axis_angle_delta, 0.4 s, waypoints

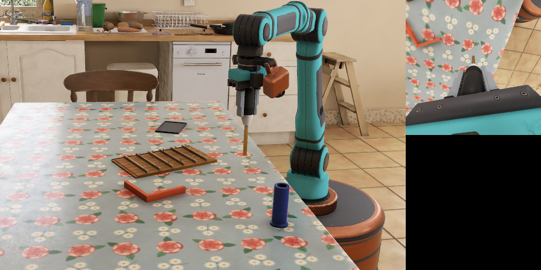R 748 265 1011, 0 0 -100, -99 14 0, 36. Base. Camera 1828 1266 1395, -64 -70 -30, -74 67 3

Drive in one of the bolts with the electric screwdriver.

position: -5.3 -15.7 -2.3; rotation: -0.96 0.29 -0.04 0.3; gripper: 2.6
